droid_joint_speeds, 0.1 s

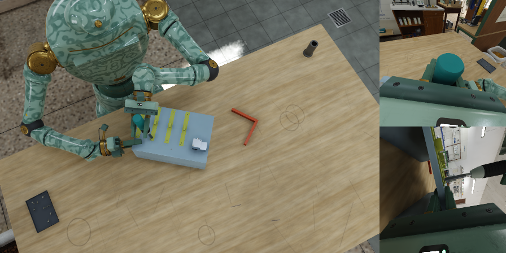R joints 45 39 -44 108 129 -34 30, 535 -33 129, 28 96 1, 0 -1 100, 12. L joints 90 23 -59 125 62 -99 79, 564 -15 303, 80 -48 -37, -55 -83 -11, 33. Torso joints 188. Base. Camera 943 8 1384, -29 13 -95, 43 90 0

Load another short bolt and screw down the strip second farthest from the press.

[0.01, 0.00, -0.01, 0.00, -0.01, 0.00, 0.00, 1.00, 0.00, -0.02, -0.01, 0.00, 0.00, -0.02, 0.02, 0.78, 0.000, 0.000, 0.000, 0.00]
